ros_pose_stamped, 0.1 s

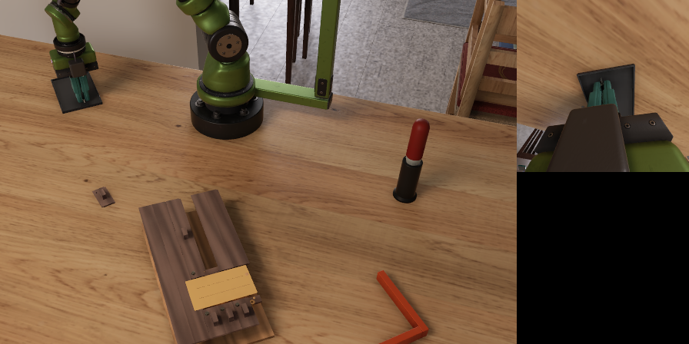R 43 -354 17, 0 0 -100, 67 -74 0, 6. Camera 1050 395 856, -70 -21 -68, -29 96 1
pose: {position: {x: 0.0427, y: -0.3543, z: 0.0173}, orientation: {x: -0.933, y: -0.360, z: -0.001, w: 0.001}}
gripper: {position: 0.0062}

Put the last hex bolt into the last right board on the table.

pose: {position: {x: 0.0431, y: -0.3540, z: 0.0253}, orientation: {x: -0.934, y: -0.358, z: -0.001, w: 0.001}}
gripper: {position: 0.0001}
